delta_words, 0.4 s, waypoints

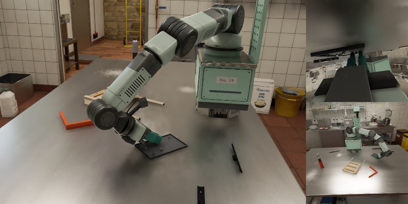R 20 448 818, 70 57 44, -54 0 84, 12. Camera 469, 1 36 93, 100 -3 0

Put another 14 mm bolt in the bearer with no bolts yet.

R tipaway 0 close 3
